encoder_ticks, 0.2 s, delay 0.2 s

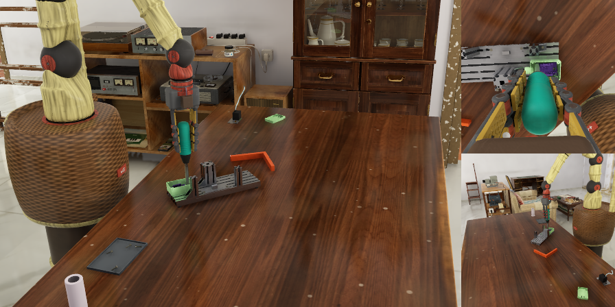R joints 8 0 40 106 -2 34 42, 465 -61 183, -2 -2 -100, -75 -66 2, 36. Torso joints 247. Base. Camera 1083 -1502 809, -29 87 -39, 95 29 -4
2133,2053,2501,3259,2025,2436,2531,36,247,0,0,2048

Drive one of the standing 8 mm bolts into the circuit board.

2134,2058,2500,3254,2025,2436,2530,0,247,0,0,2048
